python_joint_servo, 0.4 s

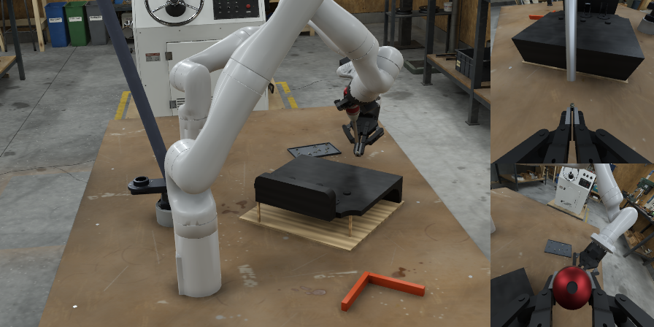R joints 18 36 -7 98 -77 51 -34, 489 121 254, -2 86 -50, 92 21 32, 37. L joints -36 74 -53 72 7 73 112, 539 240 68, -32 -69 -64, -91 42 0, 2. Camera 100 -1606 814, 5 92 -38, 100 -7 -4
right.servo_j([0.318, 0.634, -0.122, 1.706, -1.342, 0.896, -0.598])
right.gripper.move(0.037)
left.servo_j([-0.622, 1.289, -0.929, 1.261, 0.128, 1.281, 1.963])
left.gripper.move(0.002)

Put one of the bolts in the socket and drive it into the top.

right.servo_j([0.342, 0.659, -0.120, 1.696, -1.349, 0.860, -0.609])
right.gripper.move(0.027)
left.servo_j([-0.617, 1.265, -0.927, 1.277, 0.132, 1.269, 1.947])
left.gripper.move(0.000)
